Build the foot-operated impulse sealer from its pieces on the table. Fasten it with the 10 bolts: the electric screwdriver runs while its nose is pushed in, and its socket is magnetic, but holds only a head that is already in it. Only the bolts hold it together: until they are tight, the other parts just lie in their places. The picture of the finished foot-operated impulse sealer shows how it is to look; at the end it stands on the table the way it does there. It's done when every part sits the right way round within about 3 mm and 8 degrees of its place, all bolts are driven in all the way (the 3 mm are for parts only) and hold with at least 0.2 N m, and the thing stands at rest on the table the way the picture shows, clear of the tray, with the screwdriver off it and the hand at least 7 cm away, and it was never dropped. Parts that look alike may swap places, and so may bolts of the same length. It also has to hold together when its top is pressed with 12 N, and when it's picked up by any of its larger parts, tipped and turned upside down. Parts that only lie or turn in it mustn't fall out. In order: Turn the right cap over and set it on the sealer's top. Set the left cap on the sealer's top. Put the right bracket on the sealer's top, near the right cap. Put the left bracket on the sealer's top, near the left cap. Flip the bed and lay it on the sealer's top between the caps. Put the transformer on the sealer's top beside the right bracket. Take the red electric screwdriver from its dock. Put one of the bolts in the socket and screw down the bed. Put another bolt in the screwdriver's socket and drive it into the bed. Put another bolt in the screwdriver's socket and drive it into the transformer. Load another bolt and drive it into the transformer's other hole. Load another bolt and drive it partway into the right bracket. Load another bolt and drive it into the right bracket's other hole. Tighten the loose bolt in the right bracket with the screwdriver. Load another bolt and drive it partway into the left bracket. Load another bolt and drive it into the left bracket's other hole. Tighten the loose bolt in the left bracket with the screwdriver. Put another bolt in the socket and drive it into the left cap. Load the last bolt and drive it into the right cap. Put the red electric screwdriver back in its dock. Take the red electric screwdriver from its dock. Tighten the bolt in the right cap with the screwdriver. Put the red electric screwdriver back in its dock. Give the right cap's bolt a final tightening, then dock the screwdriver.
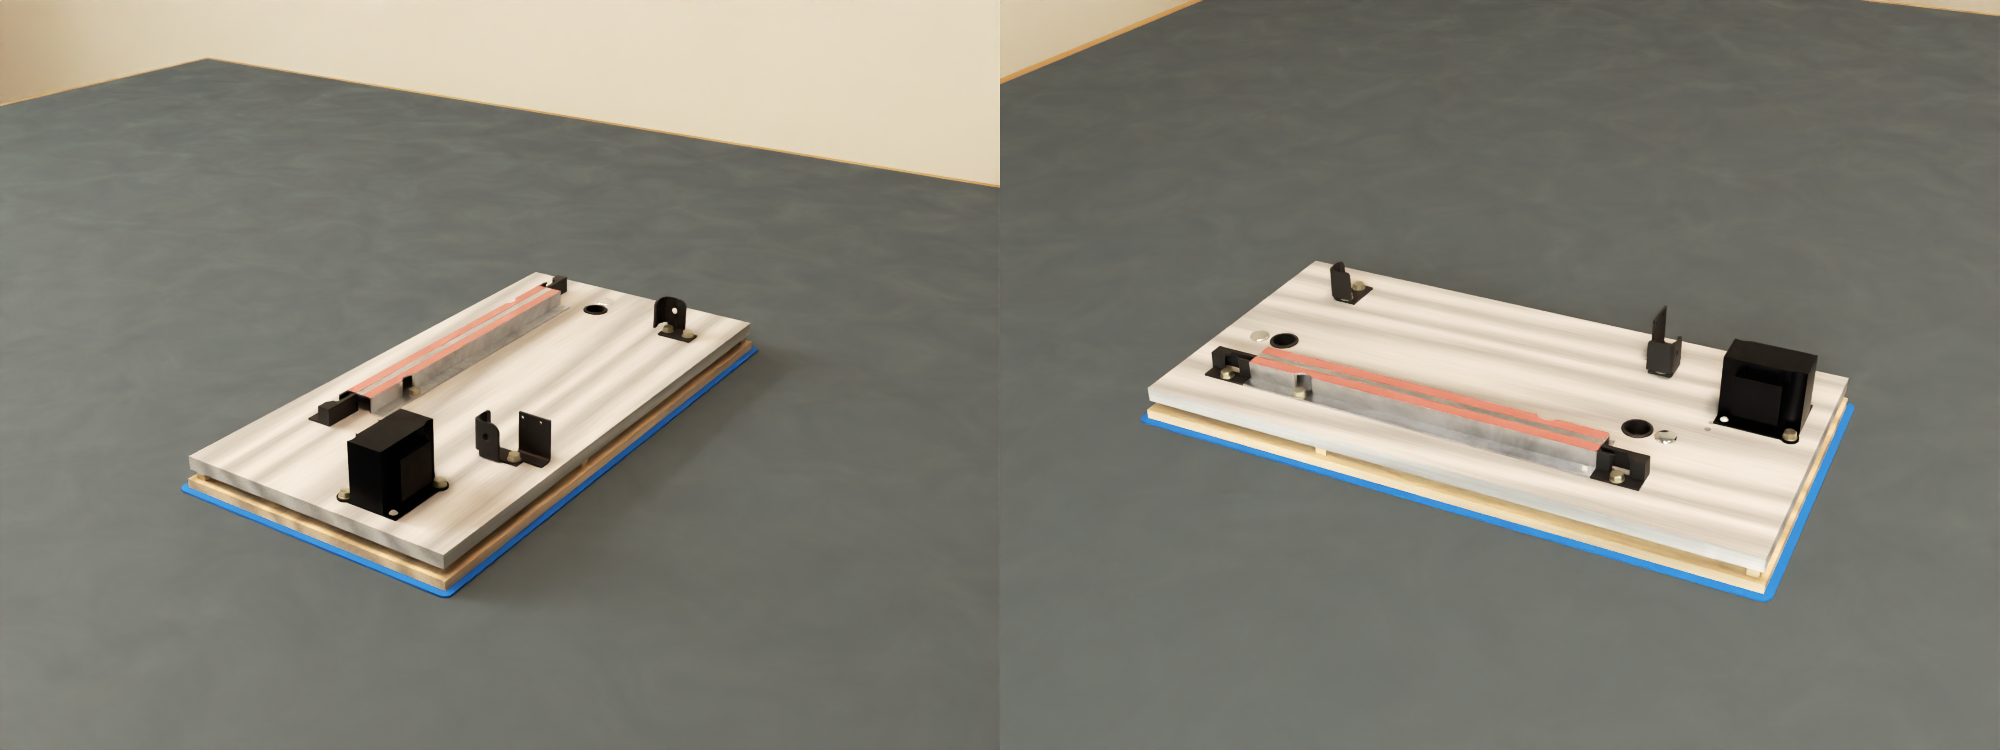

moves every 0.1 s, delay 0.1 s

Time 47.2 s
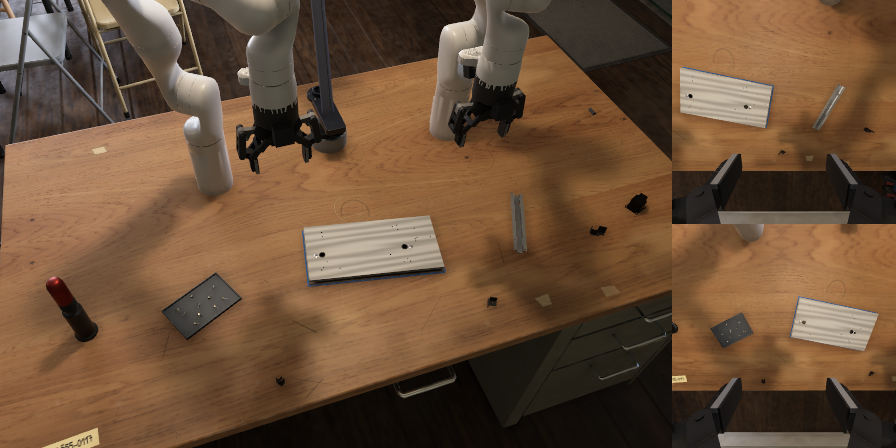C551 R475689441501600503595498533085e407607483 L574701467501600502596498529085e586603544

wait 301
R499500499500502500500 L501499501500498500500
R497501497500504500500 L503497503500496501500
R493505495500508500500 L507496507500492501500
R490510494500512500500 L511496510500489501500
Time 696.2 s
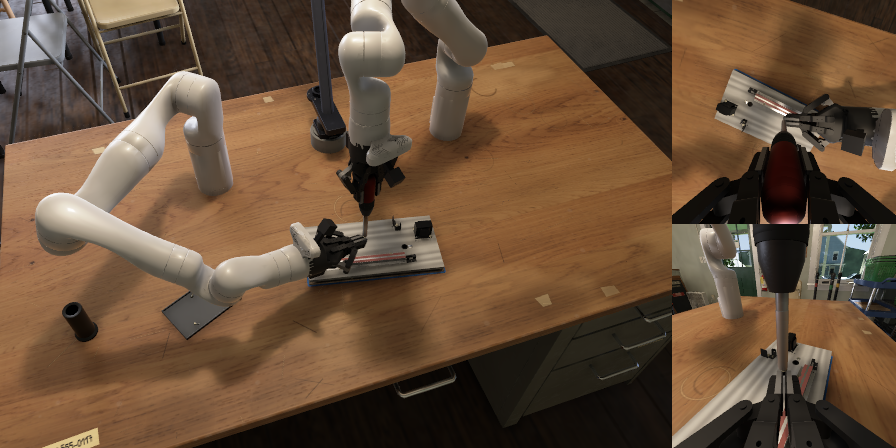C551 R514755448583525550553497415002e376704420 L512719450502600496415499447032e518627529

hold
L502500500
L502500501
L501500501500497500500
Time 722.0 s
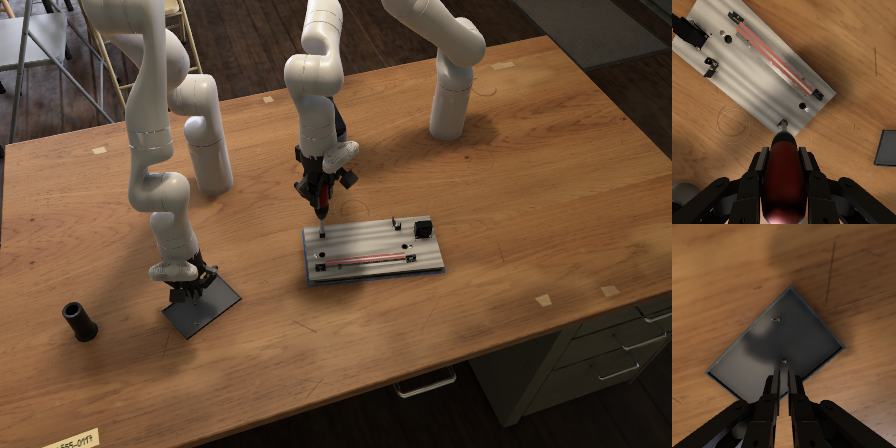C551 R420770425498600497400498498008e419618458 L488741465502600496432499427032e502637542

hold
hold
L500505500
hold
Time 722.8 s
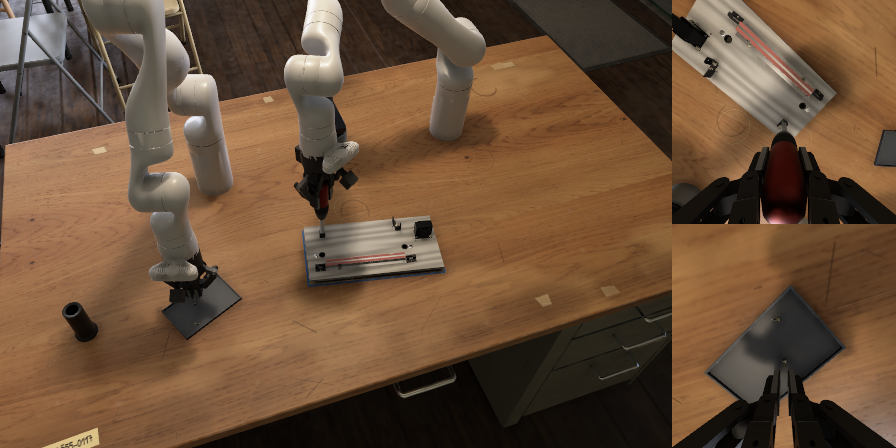C551 R420770425498600497400498498008e419618458 L488741465502600496432499427032e502637542

L500505500
hold
hold
L501505500
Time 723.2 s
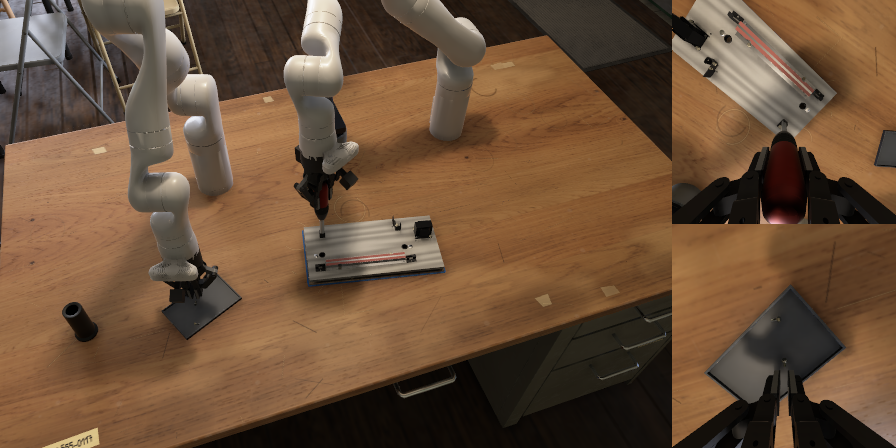C551 R420770425498600497400498498008e419618458 L488741465503600496432499427032e502637542

hold
L501506501
hold
hold
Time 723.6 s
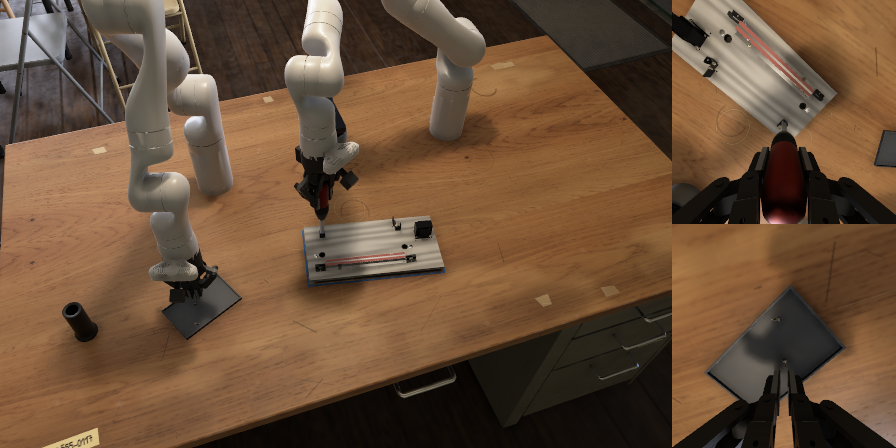C551 R420770425498600497400498498008e419618458 L488741465502600496432498427032e502637542

hold
hold
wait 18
L500504500
L500502500
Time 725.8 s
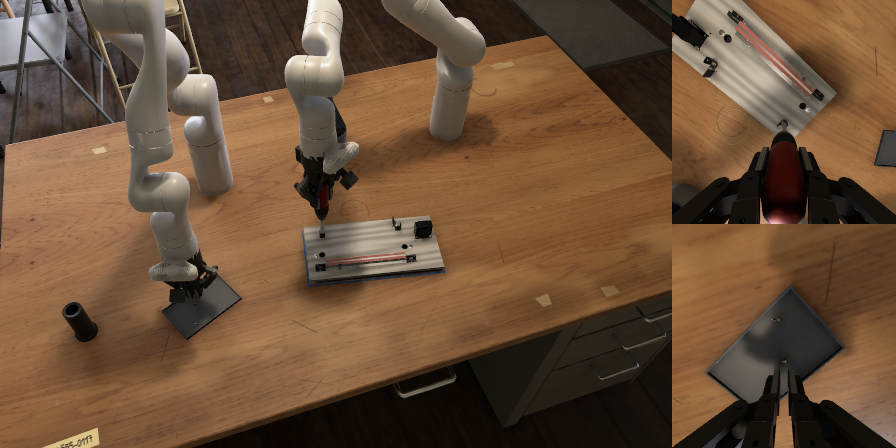C551 R420770425498600497400498498008e419618458 L488741465502600496432498427032e502637542

L501499501
L501495501
L501492502
L500490504
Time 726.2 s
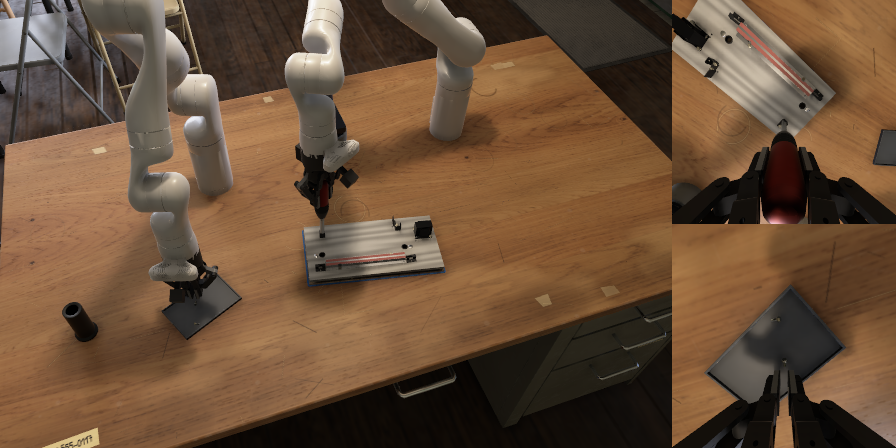C551 R420770425498600497400498498008e419618458 L488740466502600495432498427032e502636542

L500489506
L499495507
L499500507
L499503503e496503503
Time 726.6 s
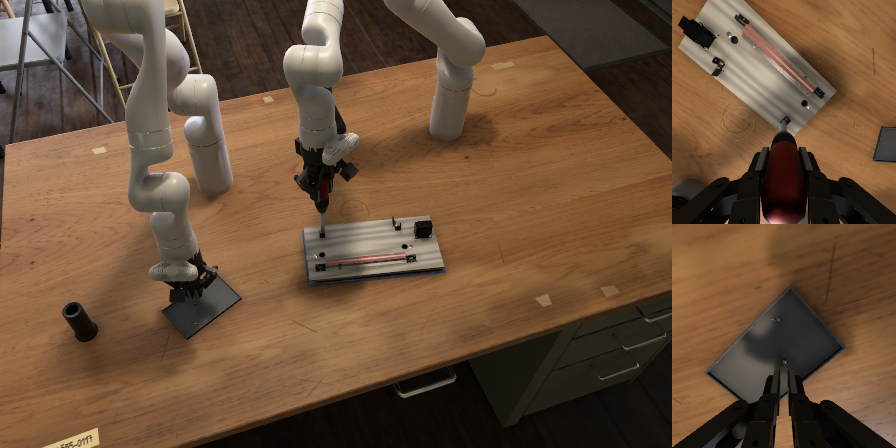C551 R420770425498600497400498498008e419618458 L488738468503600495432499427032e503635545

L498504501
L499504500
L499503500
L500505500
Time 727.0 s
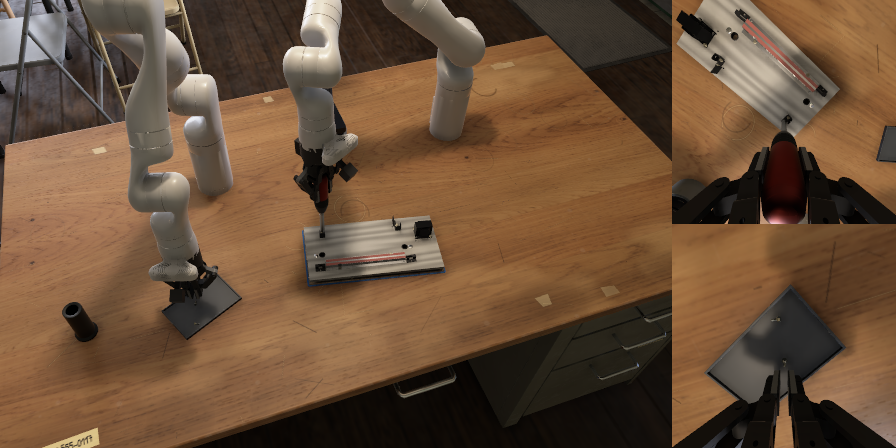C551 R420770425498600497400498498008e419618458 L488739469503600495432499427032e502636545

L500507500
L500508500
L500508501
hold
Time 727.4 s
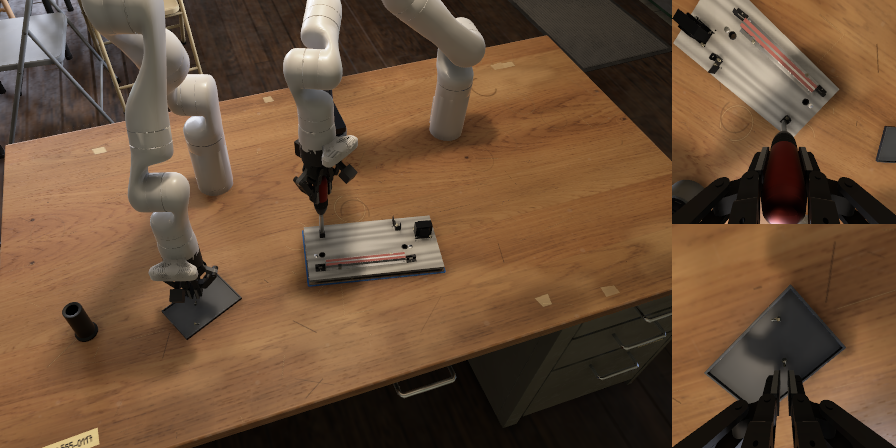C551 R420770425498600497400498498008e419618458 L488740468502600495432498427032e502636545

L500507503
hold
L501507502
hold
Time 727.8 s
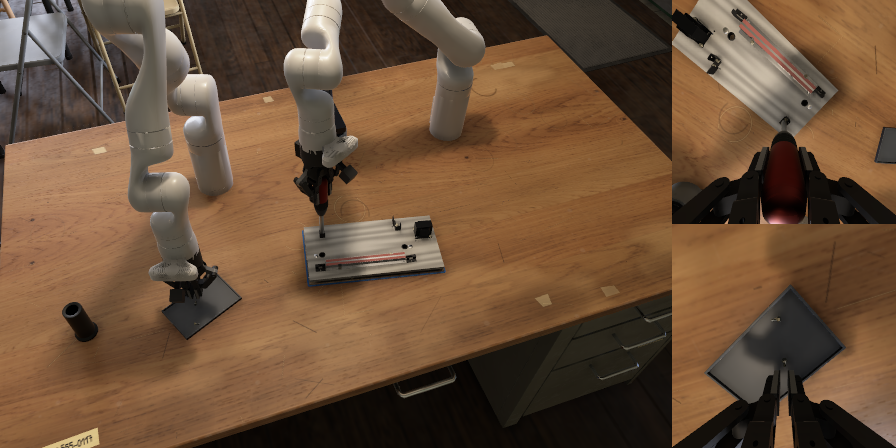C551 R420770425498600497400498498008e419618458 L488740468502600494432497427032e502636545

L500508503
hold
hold
hold
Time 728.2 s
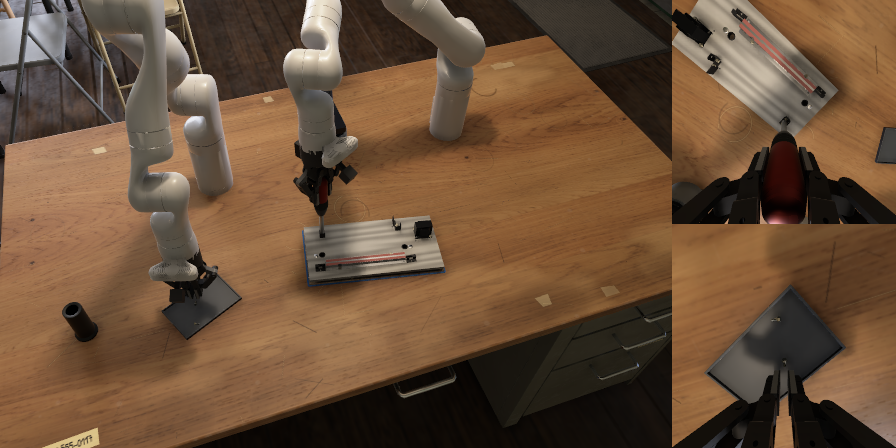C551 R420770425498600497400498498008e419618458 L488740468502600494432498427032e502636545

hold
hold
hold
L499507503
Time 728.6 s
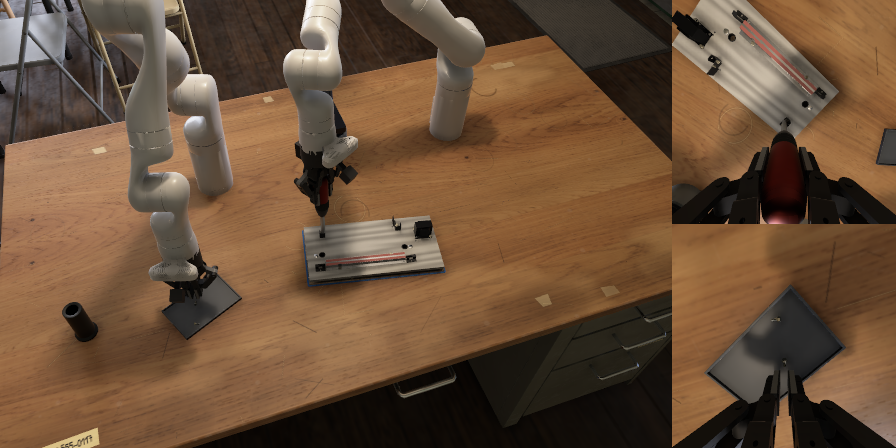C551 R420770425498600497400498498008e419618458 L488741468503600494432498427032e501636546

hold
hold
hold
hold
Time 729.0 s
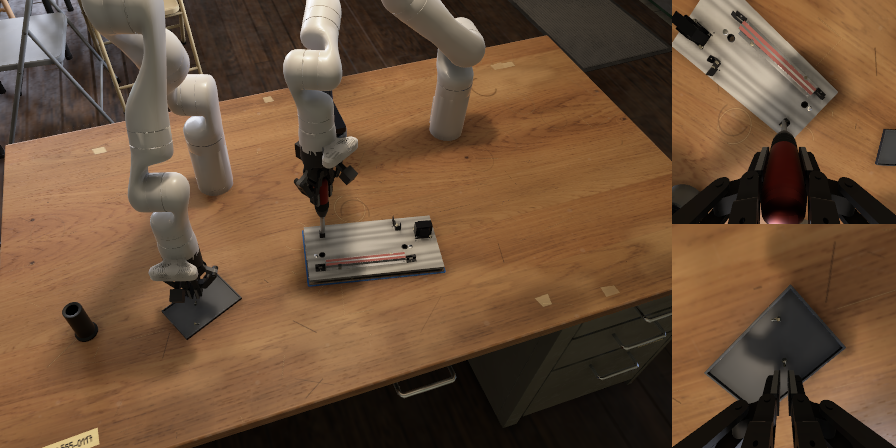C551 R420770425498600497400498498008e419618458 L488741467503600493432497427032e501636546

hold
hold
hold
hold
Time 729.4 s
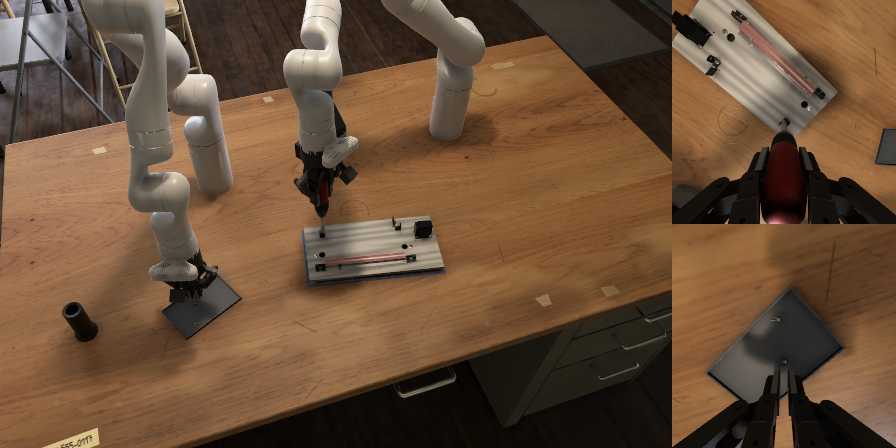C551 R420770425498600497400498498008e419618458 L488741468503600493432497427032e501636546

hold
hold
hold
hold
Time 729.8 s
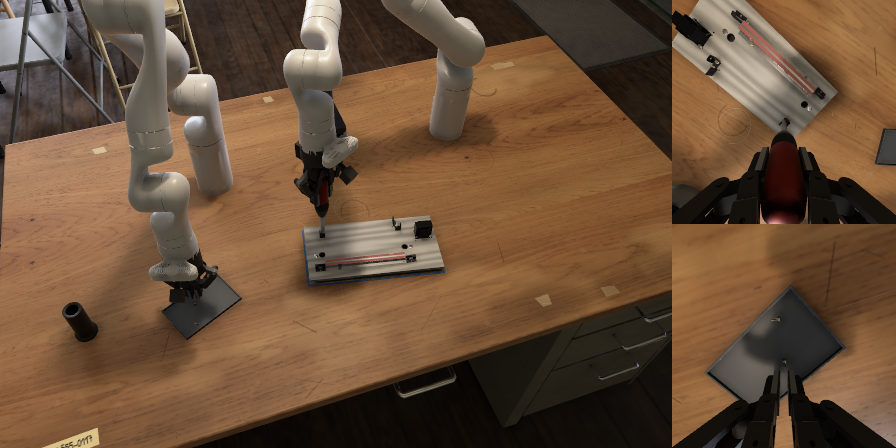C551 R420770425498600497400498498008e419618458 L488741468503600493432497427032e501636546

hold
hold
hold
hold
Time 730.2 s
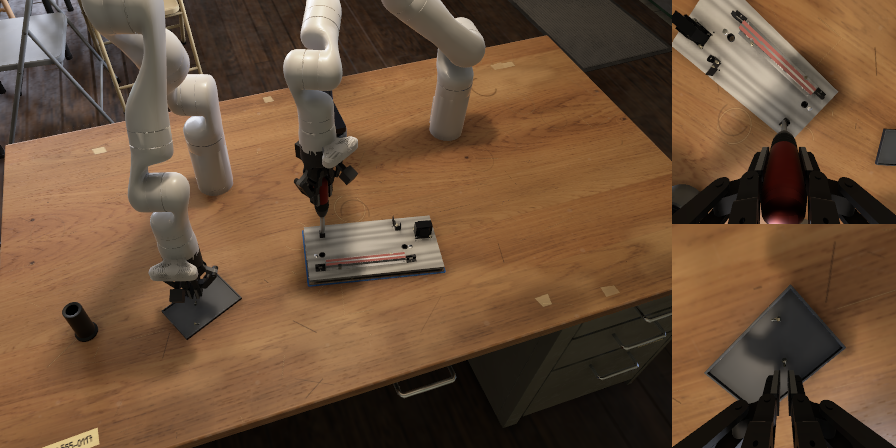C551 R420770425498600497400498498008e419618458 L488741468503600493432497427032e501636546

hold
hold
hold
hold
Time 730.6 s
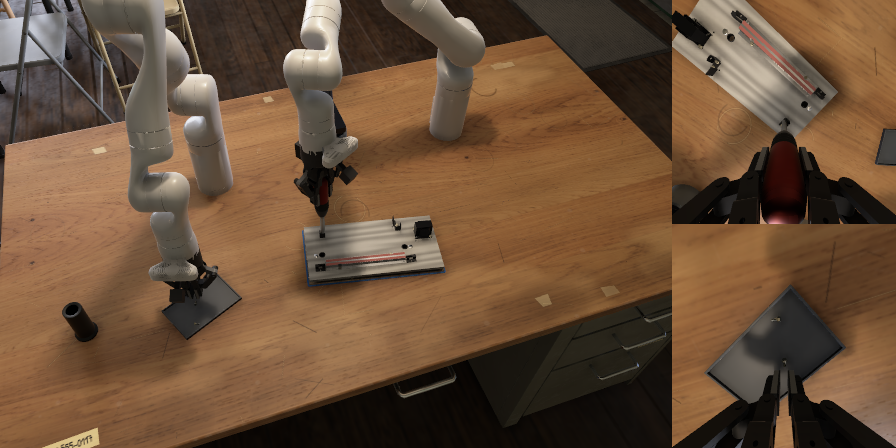C551 R420770425498600497400498498008e419618458 L488741468503600493432497427032e501636546

hold
hold
hold
hold
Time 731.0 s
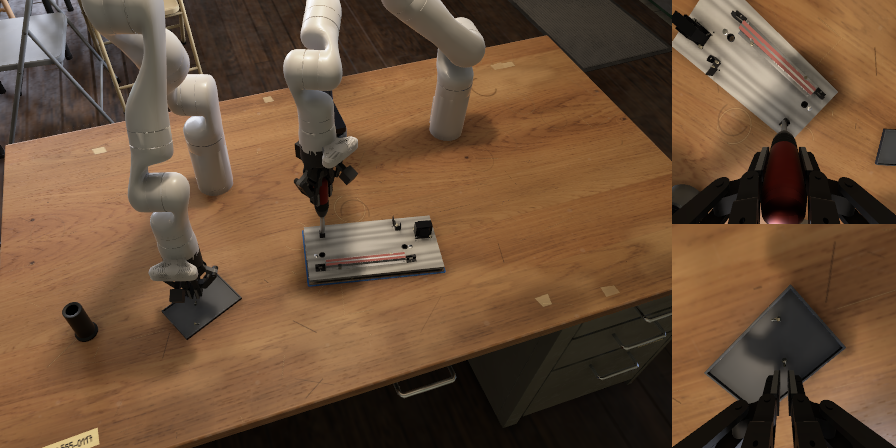C551 R420770425498600497400498498008e419618458 L488741468503600493432497427032e501636546

hold
hold
hold
L500505503
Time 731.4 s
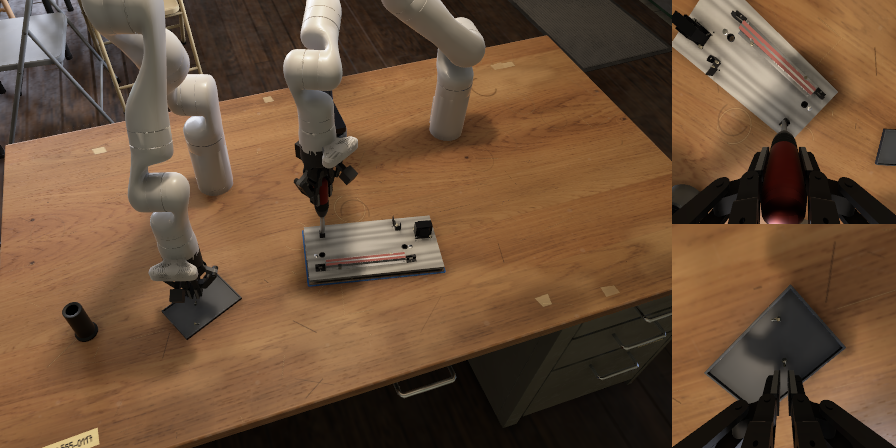C551 R420770425498600497400498498008e419618458 L488741468503600493432497427032e501636546

L500504502
L500501500
L501499499503500501500
L501498499
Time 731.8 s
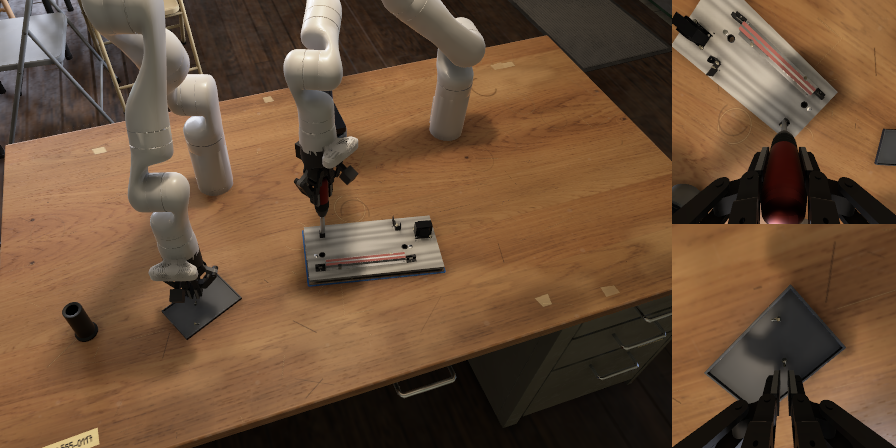C551 R420770425498600497400498498008e419618458 L488740467503600494432497427032e502636545

L501498500
L500497500
L500497500
L500497501
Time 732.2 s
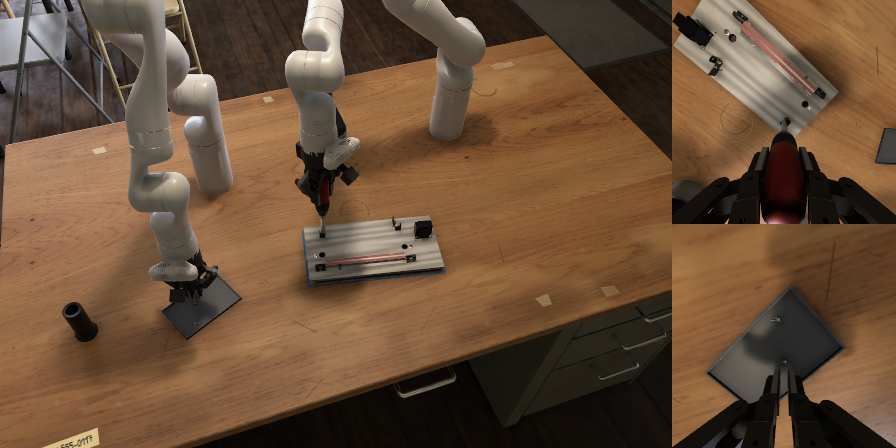C551 R420770425498600497400498498008e419618458 L488740467502600496432499427032e502636543

L499498503
hold
L499499502
L500499502
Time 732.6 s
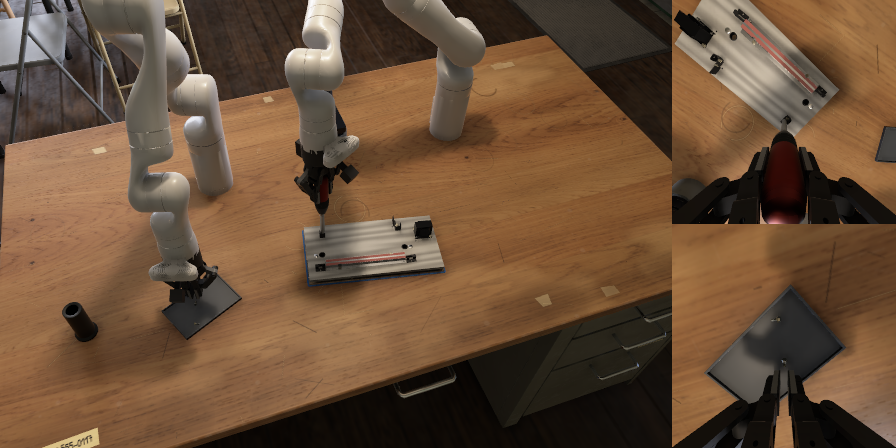C551 R420770425498600497400498498008e419618458 L488739468502600496432499427032e503636544

L499499502
L499499501
hold
hold
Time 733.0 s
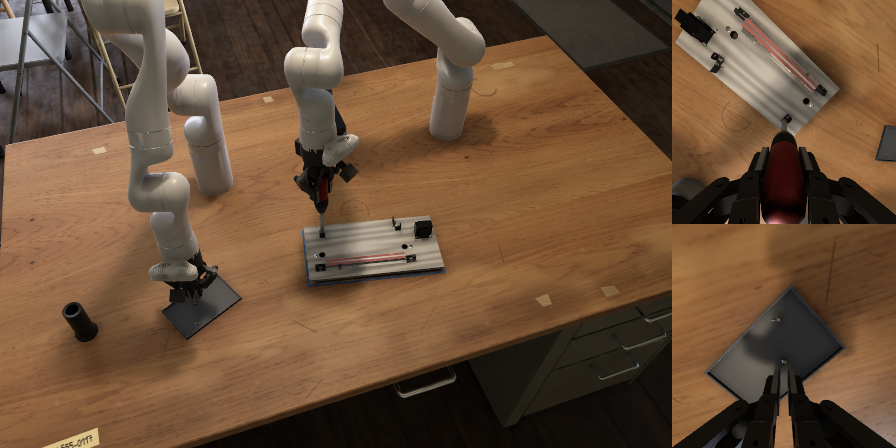C551 R420770425498600497400498498008e419618458 L488739469502600496432499427032e503635545

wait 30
L501500500
L502501501
L501501502
L499500502
L497500501
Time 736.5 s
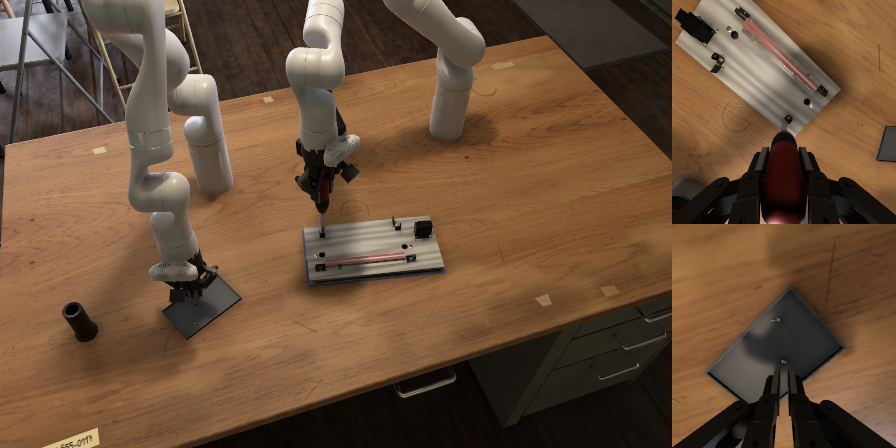C551 R420770425498600497400498498008e419618458 L488739469502600496432498427032e503635545

L497500499
L499500498
L501500497
L502500498
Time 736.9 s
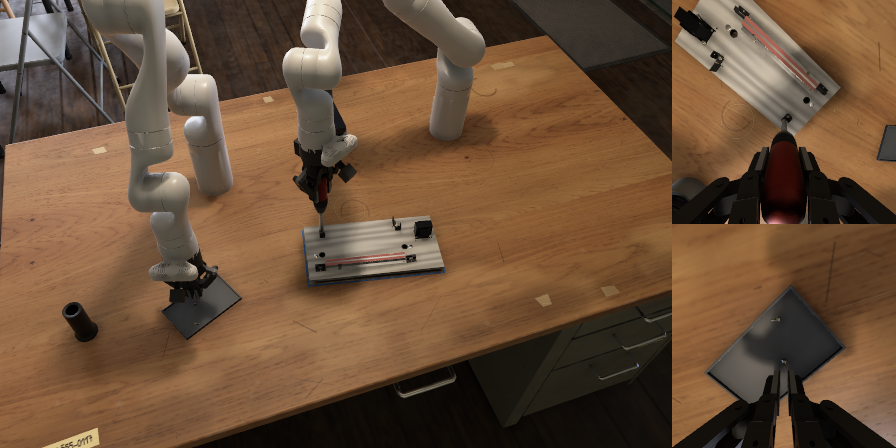C551 R420770425498600497400498498008e419618458 L487740469502600496432499427032e502636544

L502500500
L501500501
L500500501
L499500500
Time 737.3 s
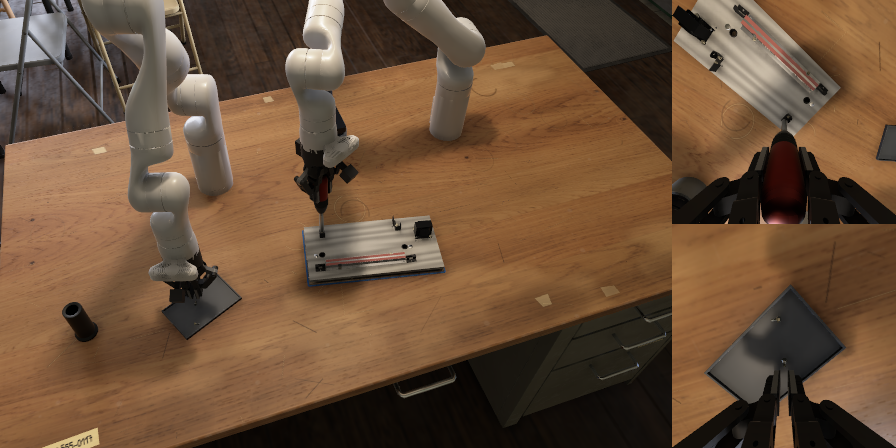C551 R420770425498600497400498498008e419618458 L488739469502600497432499427032e503635544

L499500499
hold
L501501499
L501502499
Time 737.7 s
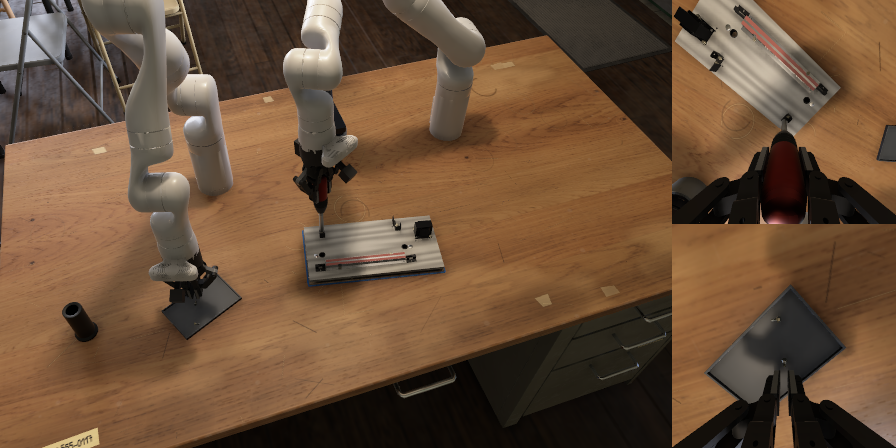C551 R420770425498600497400498498008e419618458 L488740469502600497432499427032e503636544

L501504500
L501505500
L500505501
L500505500
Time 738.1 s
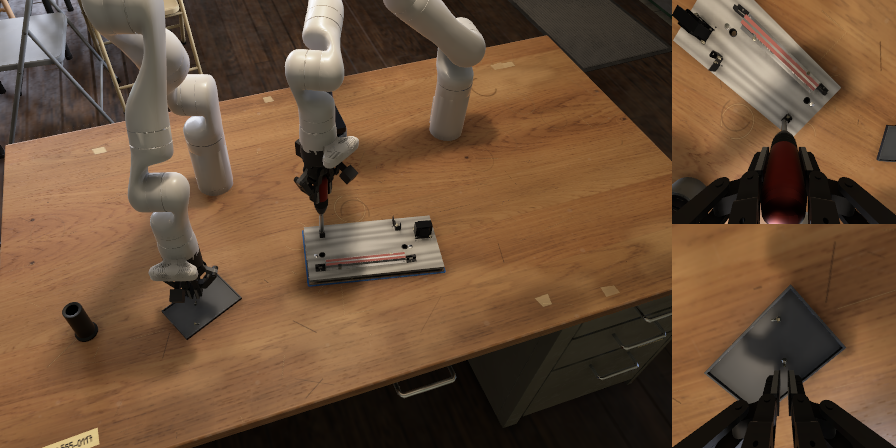C551 R420770425498600497400498498008e419618458 L488740469502600497432499427032e503635544

hold
hold
hold
L501504500
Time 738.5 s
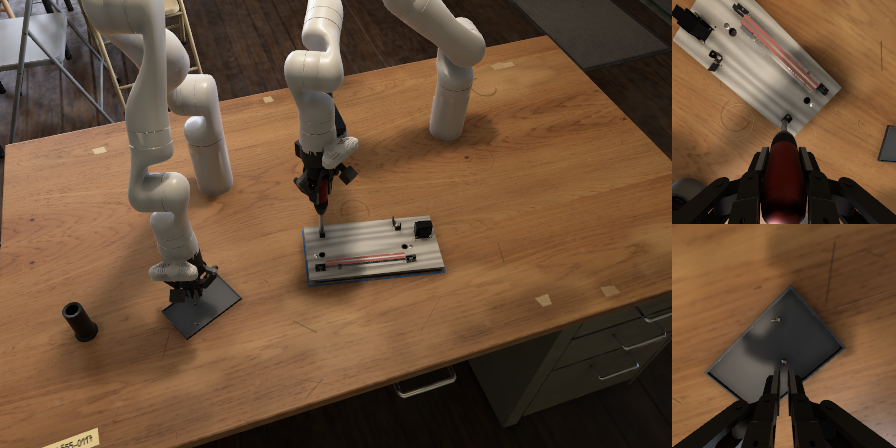C551 R420770425498600497400498498008e419618458 L488740469502600497432499427032e503636544

hold
L500504500
L500504500
L500505500
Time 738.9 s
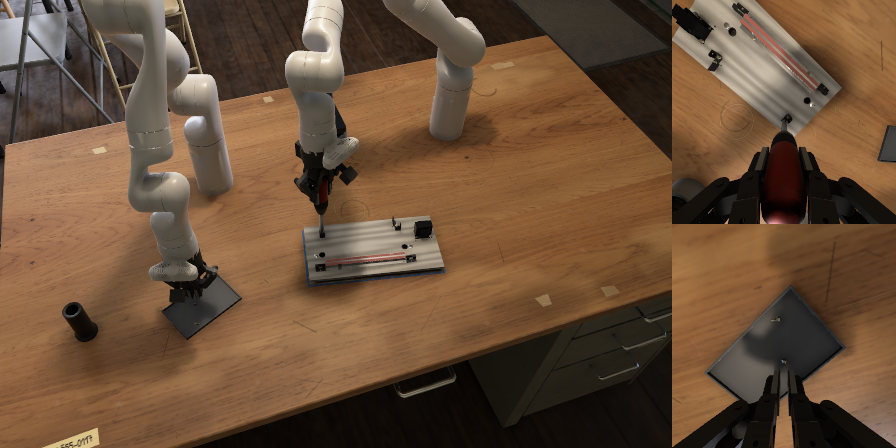C551 R420770425498600497400498498008e419618458 L488741469502600497432499427032e503636544

hold
hold
hold
hold
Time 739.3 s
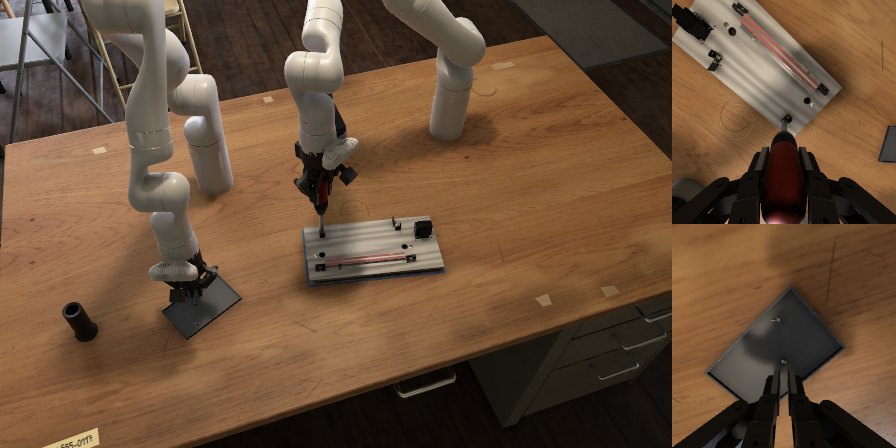C551 R420770425498600497400498498008e419618458 L488741469502600497432499427032e502636544

hold
hold
L500505500
hold
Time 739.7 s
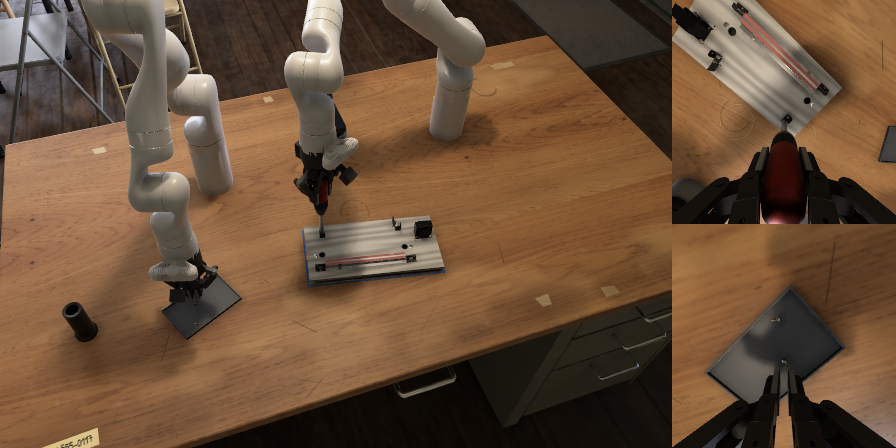C551 R420770425498600497400498498008e419618458 L488741469502600497432499426032e502636544

hold
hold
hold
L500505500
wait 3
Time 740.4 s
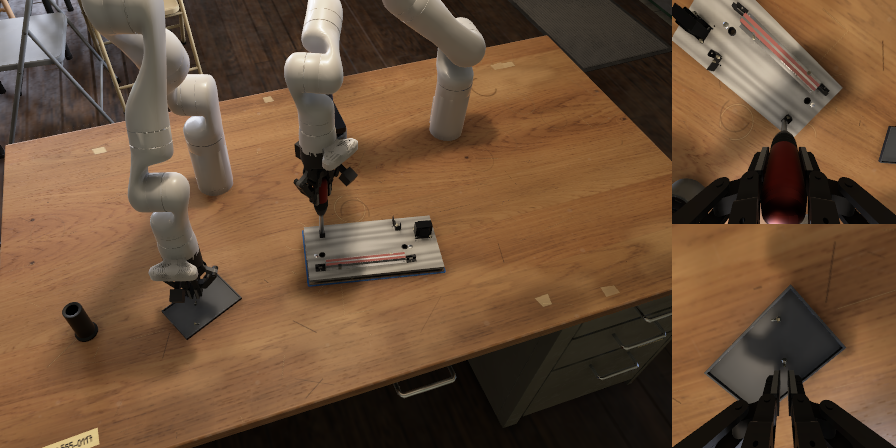C551 R420770425498600497400498498008e419618458 L488741469502600497432499426032e502636543

L500505500
hold
hold
hold
hold
hold
hold
hold
hold
hold
hold
hold
hold
hold
hold
hold
hold
hold
hold
hold
hold
hold
L500505500
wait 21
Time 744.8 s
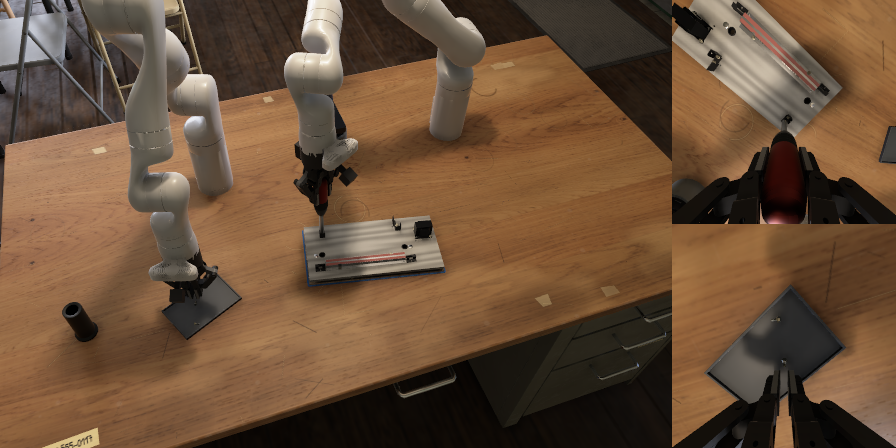C551 R420770425498600497400498498008e419618458 L488741469502600497432499427032e502636543

hold
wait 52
R500502500500498500500 L500503500
R500505500500497500500 L500501501
R499507501501497500500 L500499501
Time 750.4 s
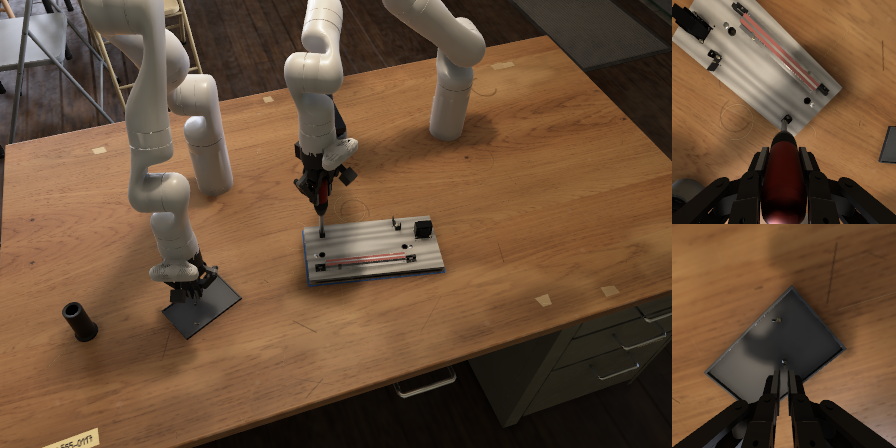C551 R420771425498600497400498496008e419618458 L488741469502600497432499427032e502636543

R499507501500497500500 L500496501
R499506499 L500491501
R500505500500499500500 L500486501e501497504
R500504499 L500483500
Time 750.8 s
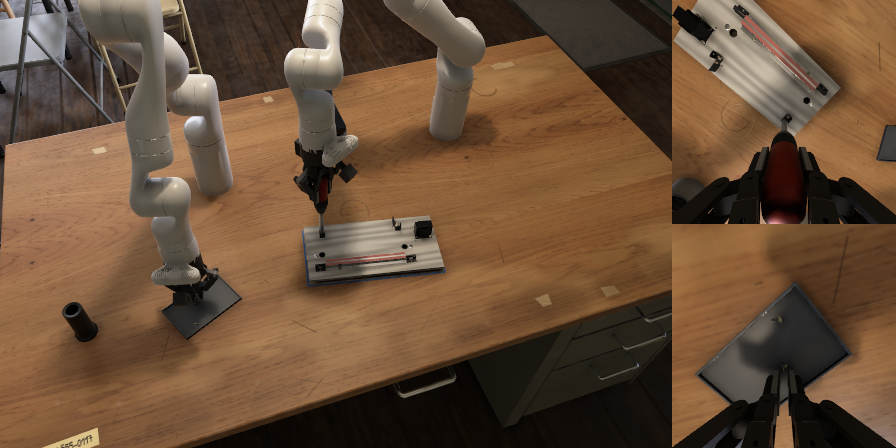C551 R420774425498600497400498493008e418619455 L488739469502600496432498427032e503635545

R500503500500500500492 L500488501
L499490500
L499493499
L500497500
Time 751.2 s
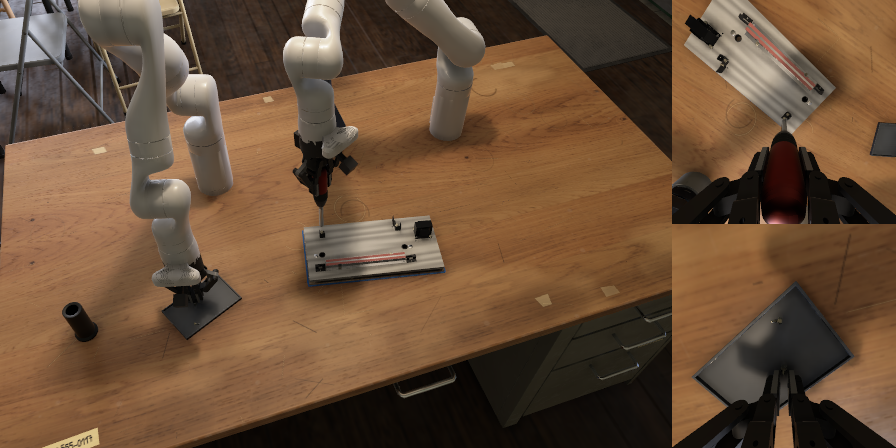C551 R420774425498600497400498493003e418620454 L487734469502600496432498427032e504634546

hold
hold
hold
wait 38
R500499500 L501497499500501500500
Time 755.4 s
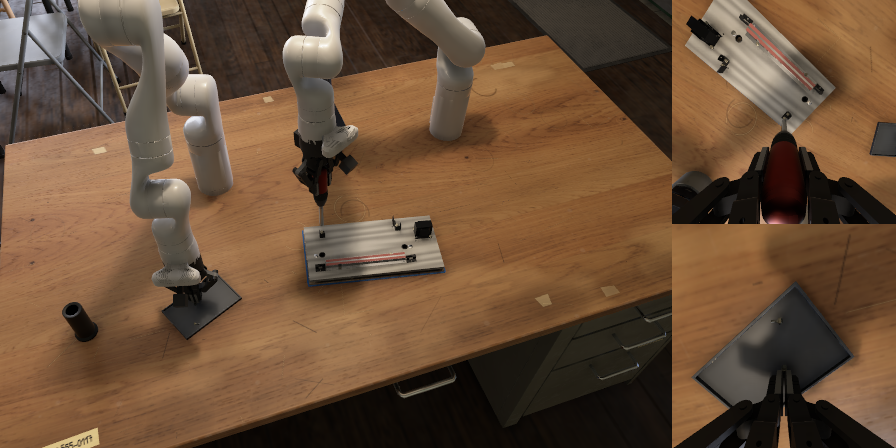C551 R420774425498600497400498493002e418620454 L488734469502600496432499427032e504634546

R500498500 L502492499500502500500
R501494499501499500500 L504484496500503500500
R503489500502496499500 L507476493500504500500
R505485500502493498500 L512470489500506500500
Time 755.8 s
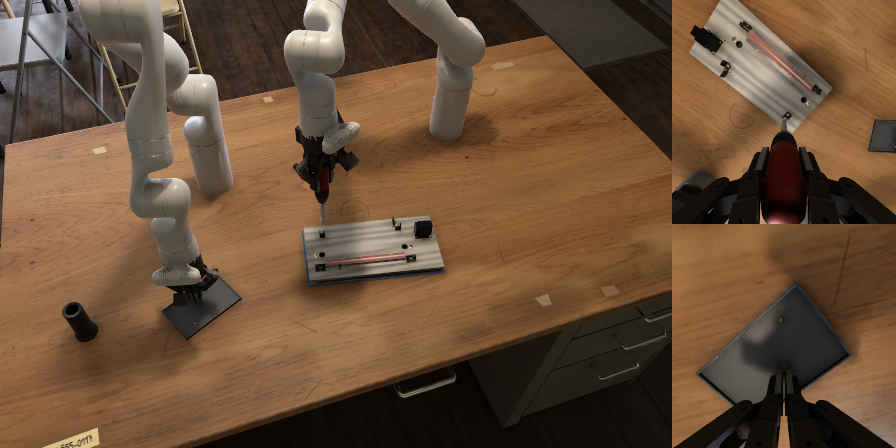C551 R420773425499600498400498492002e418620455 L489729468502600496429499429032e506632545

R508483501504490496500 L519468485500508500500
R512483501505487495500 L525470481500508500500
R516485503506485494500 L529477478500508500500e515494482
R519487503506484493500 L529484479500508500500
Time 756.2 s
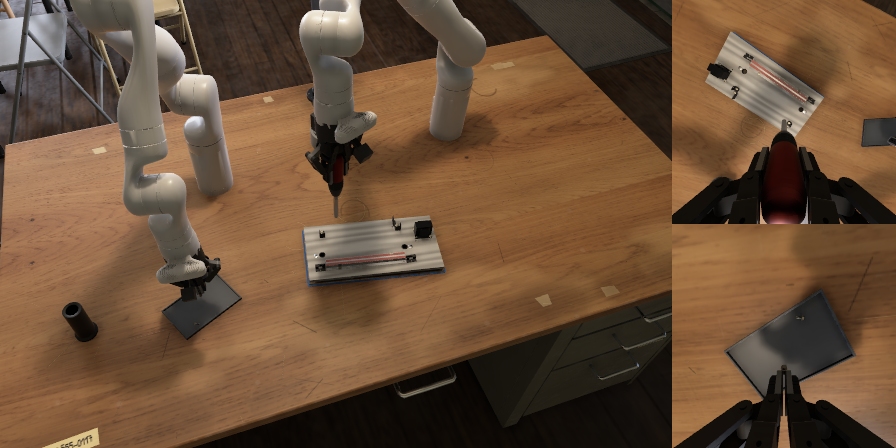C551 R425766425504600504403505475002e414617459 L498717461502600496422499437032e513627541

R522489503507483492500 L527492481500506500500
R524492505506483491500 L522497483500505500500
R525494506506484490500 L517501488500504500500
R525495507505484489500 L511502492500503500500
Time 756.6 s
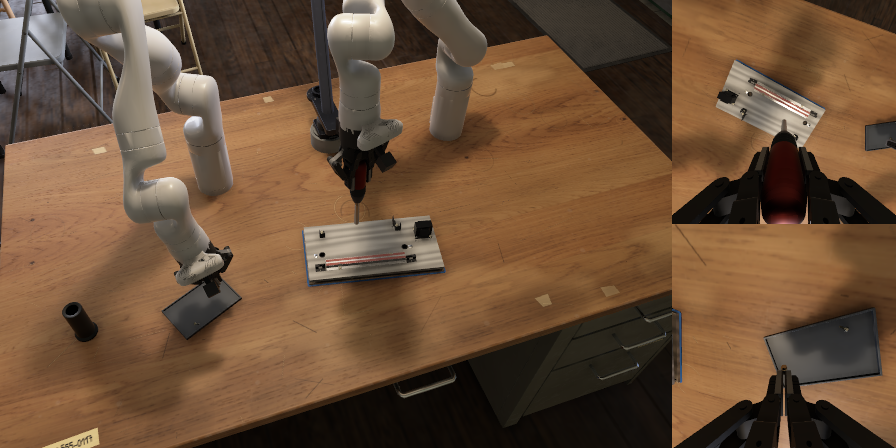C551 R434761427513598514413518453002e410618458 L508714454501600496417499445032e518626533

R525495506505484489500 L508502494
R524496505504485489500 L504502496500501500500
R524496505504485488500
R524497505503485487500
